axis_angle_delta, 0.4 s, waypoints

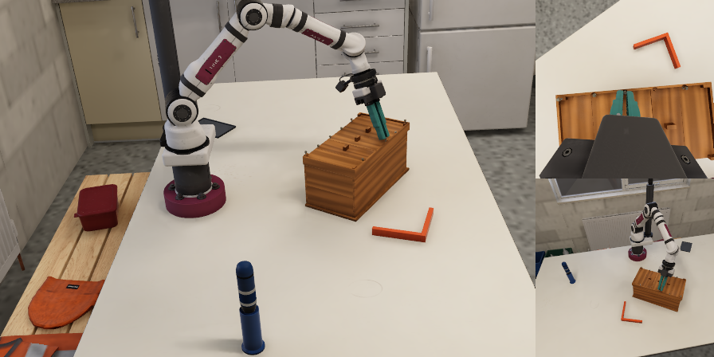R 521 31 171, 30 -27 -92, -67 -74 0, 6. Camera 363 -1603 975, -8 87 -49, 100 5 -8

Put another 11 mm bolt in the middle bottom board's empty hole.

position: -0.1 0.0 -0.5; gripper: 0.0
